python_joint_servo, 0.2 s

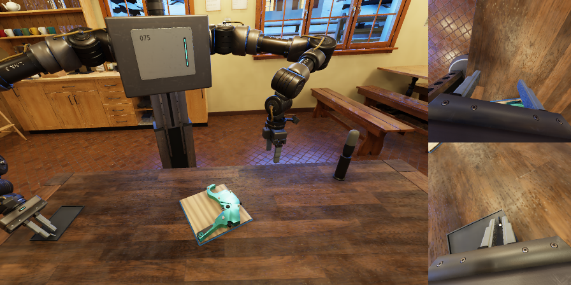R joints 50 75 -121 82 11 26 -129, 354 -502 22, 38 55 -75, 82 -57 -1, 13. L joints 78 53 -103 121 -74 -18 51, 389 335 142, 0 0 -100, 97 -26 0, 80. Torso joints 831. Base. Camera 938 -85 572, -83 26 -49, 33 94 -5
right.servo_j([0.879, 1.302, -2.120, 1.440, 0.201, 0.461, -2.249])
right.gripper.move(0.013)
left.servo_j([1.353, 0.930, -1.800, 2.114, -1.290, -0.313, 0.894])
left.gripper.move(0.080)
torso.move(0.831)
base.move(0.000, 0.000, 0.000)

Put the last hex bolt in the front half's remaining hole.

right.servo_j([0.863, 1.291, -2.115, 1.423, 0.217, 0.465, -2.241])
right.gripper.move(0.015)
left.servo_j([1.354, 0.929, -1.800, 2.113, -1.291, -0.312, 0.895])
base.move(0.000, 0.000, 0.001)
